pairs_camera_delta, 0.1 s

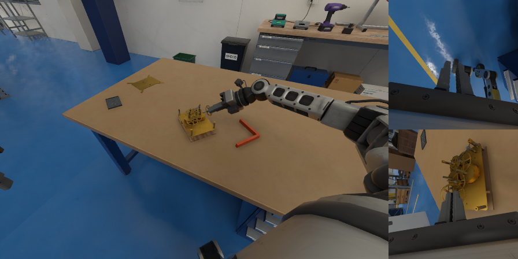R 75 -85 632, -78 26 57, 62 20 76, 2. L -431 123 320, 0 71 70, 91 -28 29, 12. Base. Head -25 45. Camera 511, 0 -71 -71

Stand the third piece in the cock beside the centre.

R: position x=+0 y=-4 z=-3 rotation rx=+0.0 ry=-0.1 rz=+0.0 grip=-2 | L: position x=+0 y=+0 z=+0 | base forward=+0 left=+0 turn_left=+0.0 | head pan=+0.1 tilt=+0.0
